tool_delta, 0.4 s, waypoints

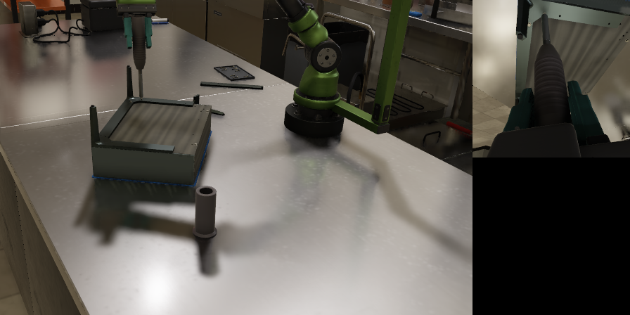R -227 364 1355, 12 90 -42, 96 0 29, 37. Camera 604, 2 44 90, 100 -5 0

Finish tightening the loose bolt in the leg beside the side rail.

R505500510500500500490
